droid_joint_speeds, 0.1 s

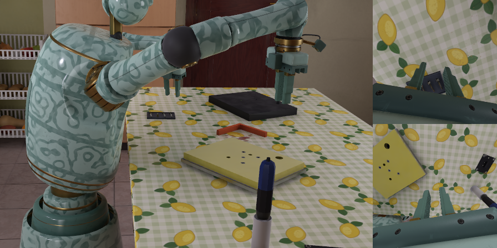R joints 154 49 -122 76 -108 127 -42, 567 -381 290, 0 0 -100, 31 -95 0, 20. L joints 113 100 -93 129 119 -111 -60, 386 464 79, 9 11 -99, 82 -58 1, 37. Torso joints 161. Base. Camera 145 -1588 617, 14 94 -31, 99 -13 4

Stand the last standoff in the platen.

[-0.04, -0.02, 0.01, -0.03, 0.01, -0.02, 0.00, 0.82, 0.58, 0.36, -0.52, -0.40, -0.29, -0.09, -0.13, 0.63, 0.006, 0.000, 0.000, 0.00]
